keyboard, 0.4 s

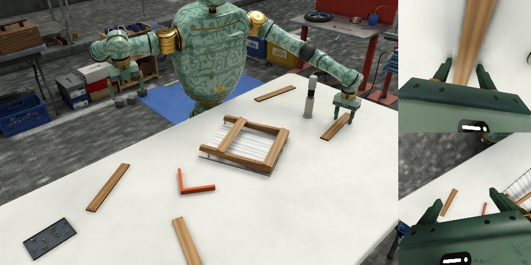R -323 607 1180, 0 100 0, 91 0 41, 110. L 634 881 1327, 0 100 0, -73 0 68, 58. Base. Camera 893, -3 57 82, 100 6 0

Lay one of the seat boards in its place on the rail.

L> r5 w1 x20
